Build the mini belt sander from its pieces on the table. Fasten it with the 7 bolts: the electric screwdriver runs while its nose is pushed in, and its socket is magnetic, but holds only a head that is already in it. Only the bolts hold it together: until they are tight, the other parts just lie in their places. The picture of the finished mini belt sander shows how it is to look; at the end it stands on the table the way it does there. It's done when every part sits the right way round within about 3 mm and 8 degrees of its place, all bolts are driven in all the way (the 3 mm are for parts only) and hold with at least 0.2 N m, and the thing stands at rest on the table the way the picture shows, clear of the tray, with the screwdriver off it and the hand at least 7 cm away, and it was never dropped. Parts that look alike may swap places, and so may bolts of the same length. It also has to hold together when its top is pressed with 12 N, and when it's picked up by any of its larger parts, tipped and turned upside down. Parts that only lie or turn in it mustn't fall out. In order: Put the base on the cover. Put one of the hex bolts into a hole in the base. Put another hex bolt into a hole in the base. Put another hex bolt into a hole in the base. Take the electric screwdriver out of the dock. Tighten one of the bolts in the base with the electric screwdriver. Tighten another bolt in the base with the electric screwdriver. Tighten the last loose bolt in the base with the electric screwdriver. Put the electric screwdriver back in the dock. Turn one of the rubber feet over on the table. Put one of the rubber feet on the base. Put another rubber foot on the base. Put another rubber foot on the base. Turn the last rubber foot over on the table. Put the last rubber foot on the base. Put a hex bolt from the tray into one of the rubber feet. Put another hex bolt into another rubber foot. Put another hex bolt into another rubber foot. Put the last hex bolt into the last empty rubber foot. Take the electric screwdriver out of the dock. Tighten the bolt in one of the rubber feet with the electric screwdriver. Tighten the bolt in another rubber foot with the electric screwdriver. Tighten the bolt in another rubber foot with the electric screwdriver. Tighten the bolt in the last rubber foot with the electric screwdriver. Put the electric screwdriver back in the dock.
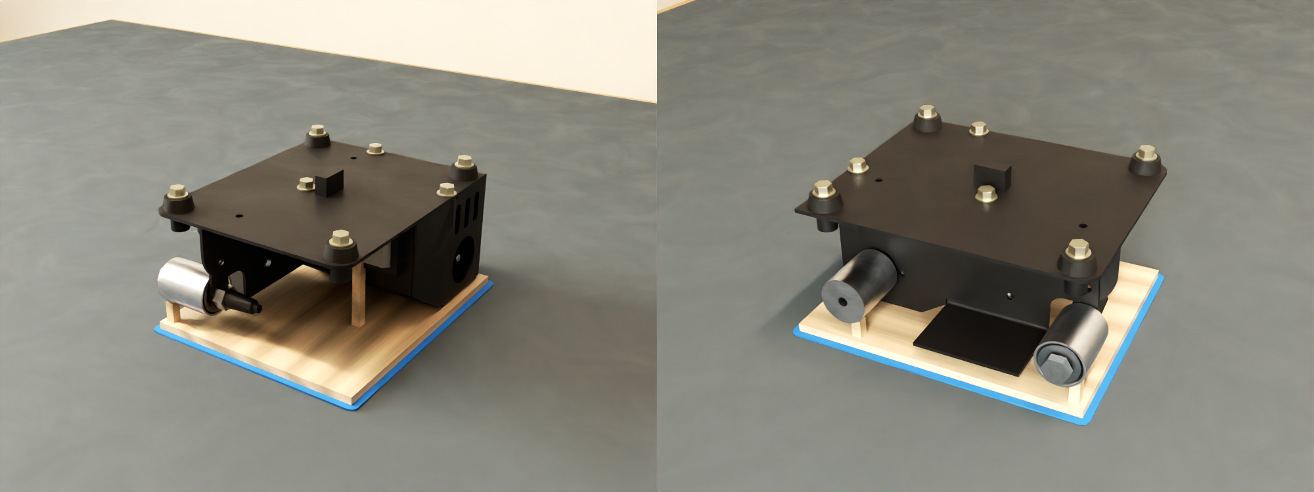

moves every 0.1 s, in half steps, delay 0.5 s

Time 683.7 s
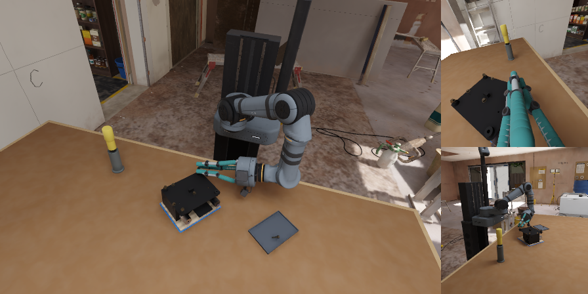C539 R499649402405518524512450586014e562578394

hold
R502504501
R500506500
R500506500
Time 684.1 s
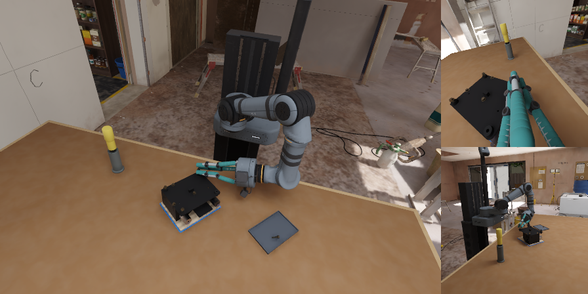C539 R499650402405519524512450586014e563579394

R500504500
hold
hold
hold
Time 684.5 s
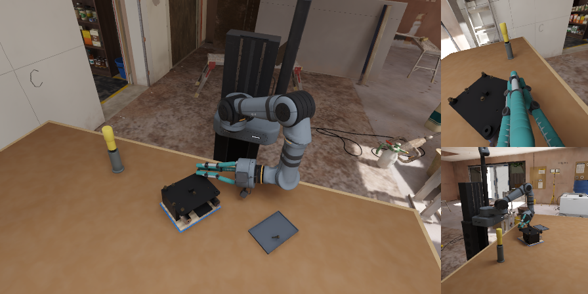C539 R499651402405518524512450586014e563580394

hold
hold
hold
hold
hold
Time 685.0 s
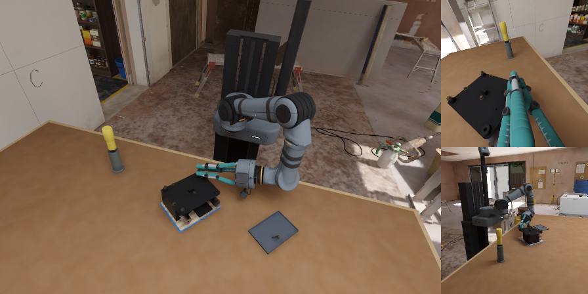C539 R499652402405519524512450586014e563580393

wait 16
R500500500500500500515
R500500500500500500505
hold
hold
hold
hold
hold
hold
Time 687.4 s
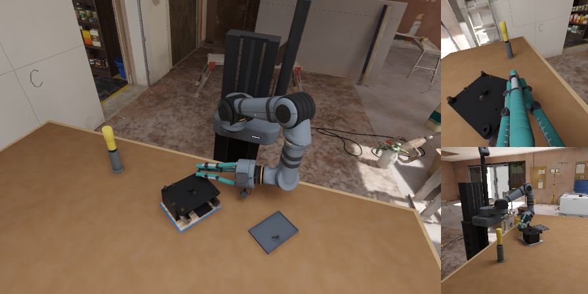C539 R499652402405519524512450586020e563580393

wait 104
R500496500
R500486500
R503476499501500498500
R507466495509498493500
R514464492516496489500
R520472489522494485500
R524484484527492481500
R525492482530490480500
